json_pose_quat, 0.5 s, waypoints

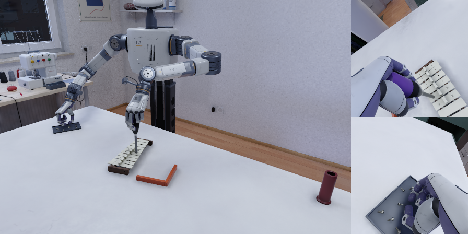R 493 -336 16, 12 29 -95, 92 -39 0, 0, tips 17 35 106, 19 59 108, 6 43 74, -10 40 66, -21 39 60. L 648 200 171, -2 0 -100, -100 0 2, 27, tips 14 -22 124, 23 -65 125, 6 -65 125, -10 -44 56, -22 -42 51. Base. Camera 1510 713 617, -87 -33 -38, -36 93 1
{"right": {"position": [0.493, -0.336, 0.016], "rotation": [0.087, -0.822, -0.547, -0.131], "gripper": 0.000, "thumb": [0.017, 0.035, 0.106], "index": [0.019, 0.059, 0.108], "middle": [0.006, 0.043, 0.074], "ring": [-0.010, 0.040, 0.066], "little": [-0.021, 0.039, 0.060]}, "left": {"position": [0.648, 0.200, 0.171], "rotation": [0.006, 0.708, -0.706, -0.005], "gripper": 0.027, "thumb": [0.014, -0.022, 0.124], "index": [0.023, -0.065, 0.125], "middle": [0.006, -0.065, 0.125], "ring": [-0.010, -0.044, 0.056], "little": [-0.022, -0.042, 0.051]}, "base": [0.000, 0.000, 0.000]}

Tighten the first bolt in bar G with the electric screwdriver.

{"right": {"position": [0.493, -0.337, 0.016], "gripper": 0.001, "middle": [0.006, 0.044, 0.074]}, "left": {"position": [0.648, 0.195, 0.182], "gripper": 0.012, "thumb": [0.015, -0.057, 0.110], "index": [0.022, -0.049, 0.120], "middle": [0.006, -0.051, 0.119], "little": [-0.021, -0.042, 0.051]}}
